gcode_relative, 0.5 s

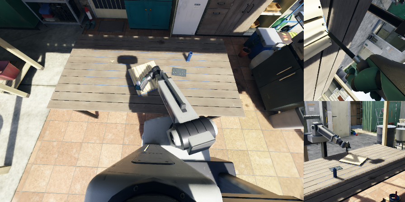R 426 344 139, 5 98 -19, -96 -1 -29, 0, tips 35 64 103, 19 32 74, 5 29 74, -8 26 69, -20 27 70. Base. Camera 10 174 884, 36 1 -93, 3 -100 0

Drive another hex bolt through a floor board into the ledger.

G91 G1 X8.4 Y-13.2 Z4.2 A5.8 B4.1 C0.1 S0.0
M100 (little) -0.1 0.0 1.0
